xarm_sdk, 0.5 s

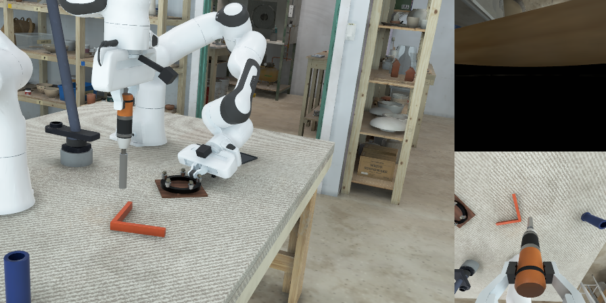R 423 -387 324, 0 0 -100, 8 -100 0, 32. L 404 35 36, -25 -88 -41, 96 -28 0, 0. Camera 952 -1217 528, -32 90 -29, 93 36 9
right.set_servo_cartesian([423.4, -387.2, 323.7, 179.9, 0.2, 4.4])
right.set_gripper_position(336)
left.set_servo_cartesian([403.6, 35.4, 35.7, 179.6, 65.5, 73.6])
left.set_gripper_position(0)

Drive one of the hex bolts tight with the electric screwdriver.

right.set_servo_cartesian([430.2, -265.8, 313.4, 180.3, 0.1, 20.2])
right.set_gripper_position(13)
left.set_servo_cartesian([403.6, 35.9, 31.7, 179.7, 65.2, 73.9])
